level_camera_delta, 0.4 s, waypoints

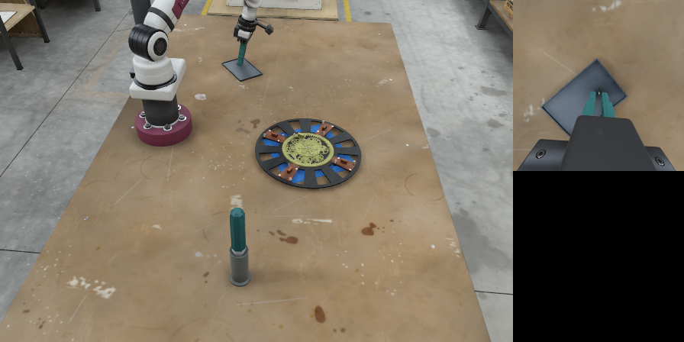R -58 784 1425, -19 98 4, 25 0 97, 10. Camera 1563, 0 69 72, 100 0 0

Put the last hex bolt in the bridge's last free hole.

R500503500500500500490
